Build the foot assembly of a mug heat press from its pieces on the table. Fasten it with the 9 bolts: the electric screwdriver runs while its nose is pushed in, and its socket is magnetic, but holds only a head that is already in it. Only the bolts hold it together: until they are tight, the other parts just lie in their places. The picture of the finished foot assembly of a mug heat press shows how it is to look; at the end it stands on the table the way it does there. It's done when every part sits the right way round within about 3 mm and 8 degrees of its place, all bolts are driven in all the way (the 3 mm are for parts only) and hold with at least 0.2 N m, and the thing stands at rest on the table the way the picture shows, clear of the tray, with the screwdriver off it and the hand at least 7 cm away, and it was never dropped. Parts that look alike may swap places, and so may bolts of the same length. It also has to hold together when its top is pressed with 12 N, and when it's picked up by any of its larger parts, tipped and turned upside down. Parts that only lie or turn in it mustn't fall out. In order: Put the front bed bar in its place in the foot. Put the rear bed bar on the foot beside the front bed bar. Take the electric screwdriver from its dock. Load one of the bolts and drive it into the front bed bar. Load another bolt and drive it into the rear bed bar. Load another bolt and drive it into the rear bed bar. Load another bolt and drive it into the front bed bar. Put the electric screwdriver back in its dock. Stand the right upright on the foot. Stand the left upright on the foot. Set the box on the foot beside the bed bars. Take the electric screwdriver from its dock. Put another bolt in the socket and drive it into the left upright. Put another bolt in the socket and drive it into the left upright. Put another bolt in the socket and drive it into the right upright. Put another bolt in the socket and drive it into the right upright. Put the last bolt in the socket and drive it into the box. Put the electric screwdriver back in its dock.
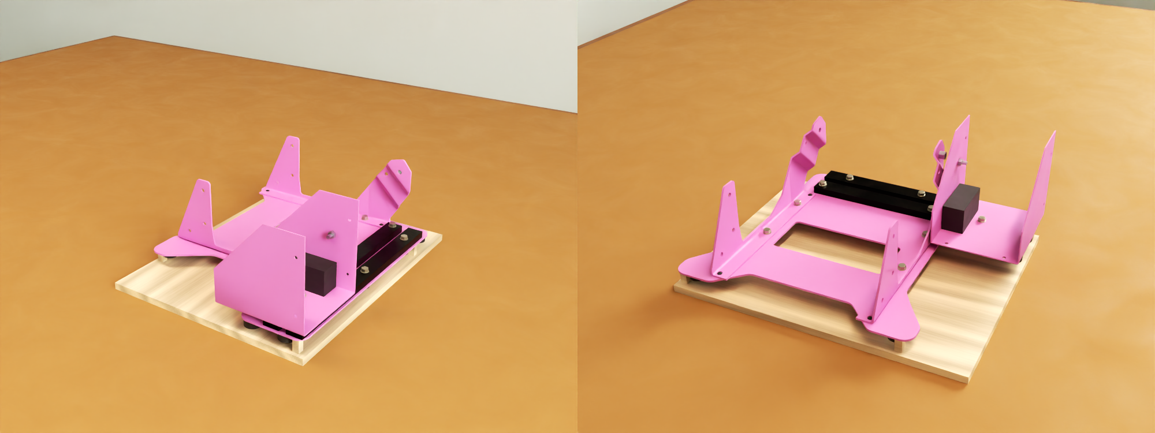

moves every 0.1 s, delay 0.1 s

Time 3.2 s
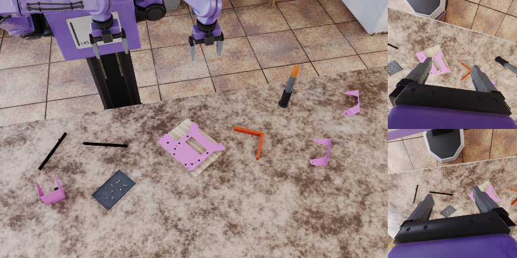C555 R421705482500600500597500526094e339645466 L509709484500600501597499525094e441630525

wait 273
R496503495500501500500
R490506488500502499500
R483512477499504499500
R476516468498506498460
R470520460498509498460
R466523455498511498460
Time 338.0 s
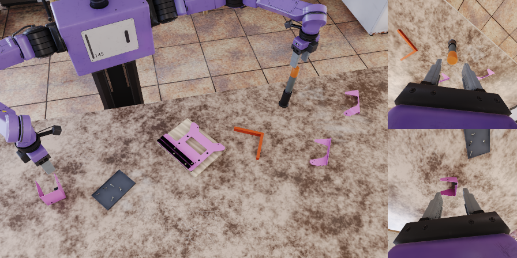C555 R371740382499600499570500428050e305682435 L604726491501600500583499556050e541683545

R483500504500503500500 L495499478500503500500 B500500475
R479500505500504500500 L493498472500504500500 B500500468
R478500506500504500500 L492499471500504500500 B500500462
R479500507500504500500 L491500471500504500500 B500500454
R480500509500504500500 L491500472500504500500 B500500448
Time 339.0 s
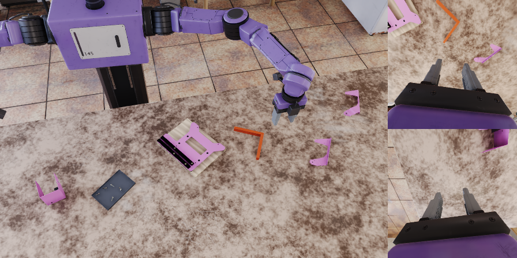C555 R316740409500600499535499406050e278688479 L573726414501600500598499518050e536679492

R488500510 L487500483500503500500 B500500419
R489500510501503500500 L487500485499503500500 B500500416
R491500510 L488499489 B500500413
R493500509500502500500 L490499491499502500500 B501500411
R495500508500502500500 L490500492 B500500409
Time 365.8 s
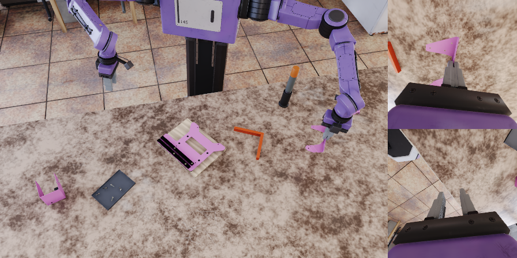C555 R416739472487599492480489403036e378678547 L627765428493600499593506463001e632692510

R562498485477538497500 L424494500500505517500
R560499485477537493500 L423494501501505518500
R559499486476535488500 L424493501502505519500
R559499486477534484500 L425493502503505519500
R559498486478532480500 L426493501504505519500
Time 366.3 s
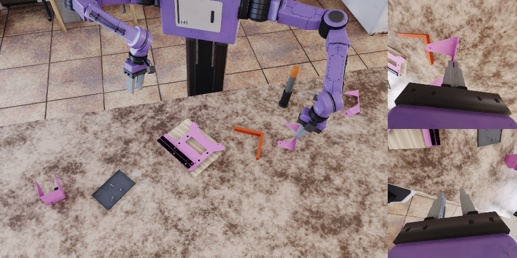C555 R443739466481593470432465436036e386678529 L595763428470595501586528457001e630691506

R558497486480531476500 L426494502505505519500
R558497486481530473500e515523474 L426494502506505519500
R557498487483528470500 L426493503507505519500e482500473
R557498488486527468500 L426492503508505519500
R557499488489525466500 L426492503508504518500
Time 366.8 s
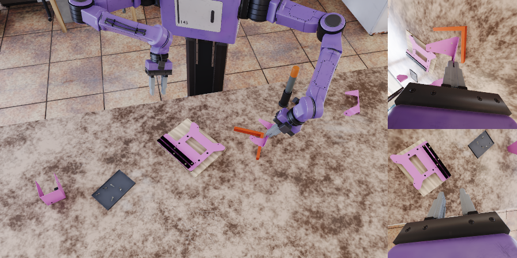C555 R466738461495587451404482479036e393687519 L566760429448584511573551454001e624689496

R558497488492524464500 L424491503508504516500
R560498488495523462500 L427492502508503514500
R562497488497522461500 L431493502508503513500
R563497488500520462500 L439494502507503511500
R564498488502517464500 L448495501506502509500
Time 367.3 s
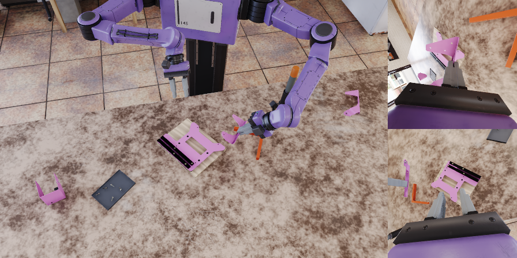C555 R488738457516580442404525508036e399698512 L540757430434572522559568457001e616690486

R559500487503514469500 L457496501504501507500
R551504487504511475500 L465497502503501505500
R539508486503508482500 L475498502
R526511486502504489500 L485498502501500502500
R515510488501502494500
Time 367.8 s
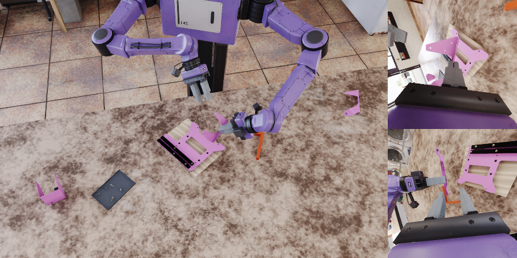C555 R511738451536572440426561528036e413713506 L522756431428564528552576460001e607692479

R506507492
hold
L500500500
hold
hold
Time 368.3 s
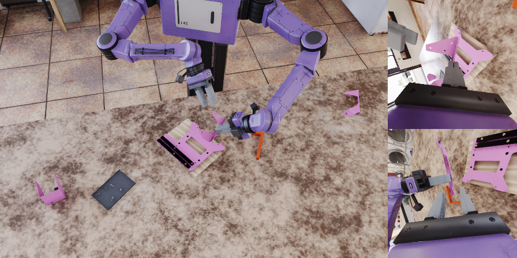C555 R514741448538571440428563529036e414715506 L522756431428563528551576460001e607692479

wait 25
R501501500500500500494
R503506495
R506513490499499501500
R508519485
R510521483499498501500
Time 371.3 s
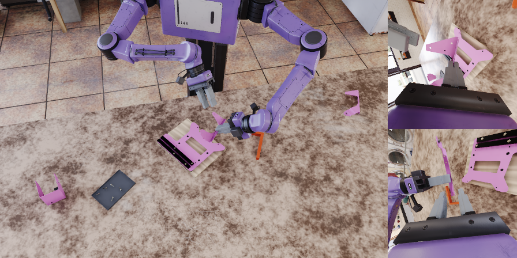C555 R515742447538571440428563529030e415715505 L522756431428563528551576460001e607692479

R510519484
R509516487
R506510492
hold
hold
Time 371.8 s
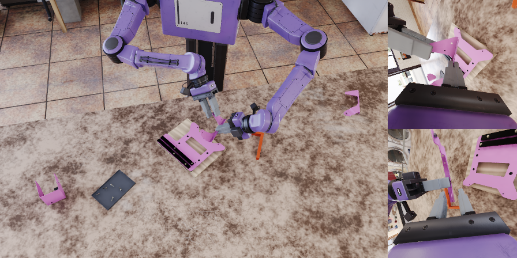C555 R518750441538571441427563527030e420719504 L522756431428563528551576460001e607692479

hold
R500500500500500500470
hold
hold
hold
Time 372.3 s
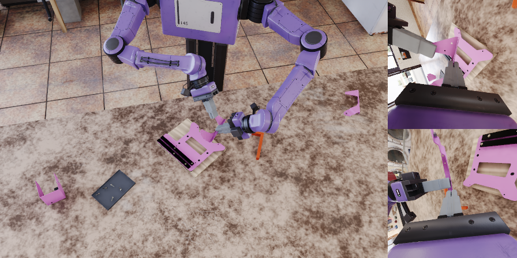C555 R518750441538571440427563527001e420719504 L522756431428563528551576460001e607692479

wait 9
L500500500500501500525
hold
hold
hold
L501498500
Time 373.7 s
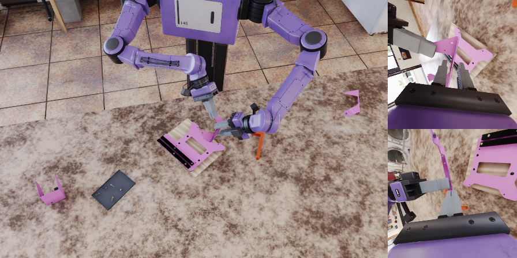C555 R518750441538571441427563528000e420719504 L522756430428563528551576460026e607692479

L506495499
L511490496
L516486494
L518483493
L517484493
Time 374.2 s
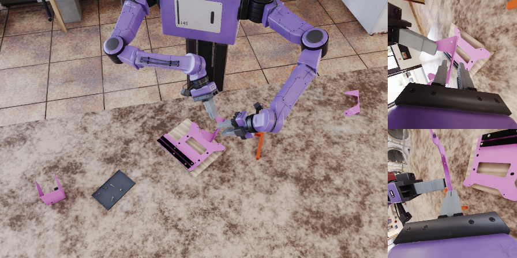C555 R519750441538571441427563527000e420719504 L525753429428563528551576460026e608691480

L514487495
L509491496
hold
hold
hold
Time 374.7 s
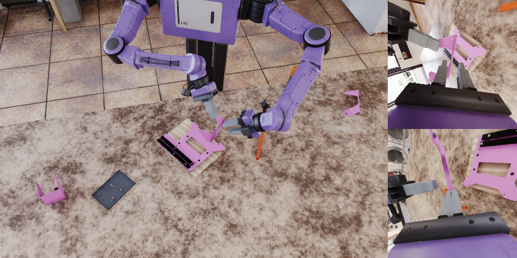C555 R519750441538571441427563527000e420719504 L530749427428563528551576460026e609690481

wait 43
R491502503503503504500 L504493500500500499500
R481505506506506508500 L508485499
R470509510512511515500 L517477499495505494500
R463512513517514520500 L524473500490511488500
R460517515522517523500 L530472502484517482500
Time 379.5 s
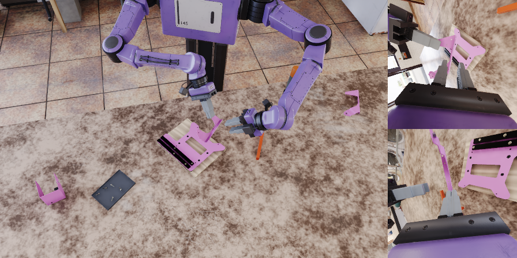C555 R513752443527578444424553537000e420713503 L533744427430566529552574457026e611686482

R459520516526519525500 L533474503481521478500
R462528517528519524500 L534477504479523476500
R467533517527518522500 L534479503478524475500
R476537513521514516500 L534480503478524475500
R485538508514509510500 L534479503479523475500
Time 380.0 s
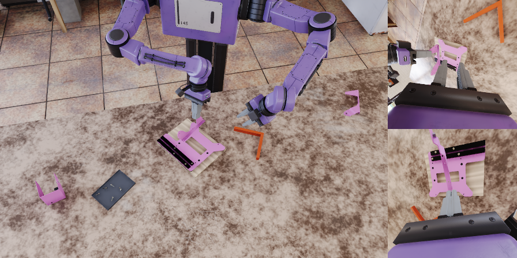C555 R498762449489596473426510567000e429705498 L545735428461589523553542426026e612675486

R492534504 L533479503480522476500
R497529503 L531479504482520478500
R499520502 L529479503485517481500
L527480503487514485500
L520485502491510489500
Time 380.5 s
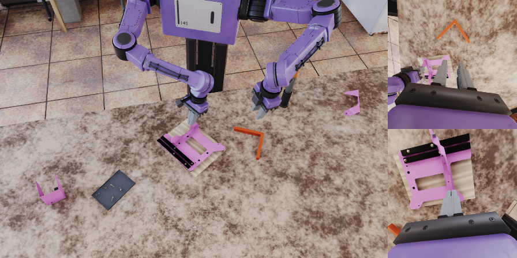C555 R495773451482597483430500571000e431709498 L557727429491599506539509408026e614668491

hold
hold
hold
hold
hold
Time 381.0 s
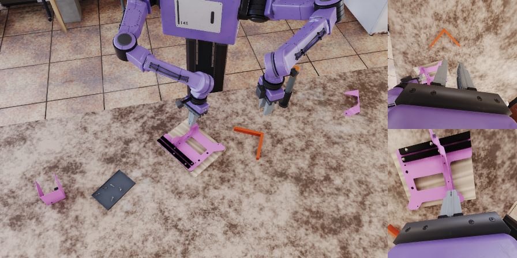C555 R495775451482597483430500571000e431709498 L562724429501600499531499405026e615666494

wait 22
R500501500
R500503500500501499500
R500505499501501499500
R500506499
R500507500
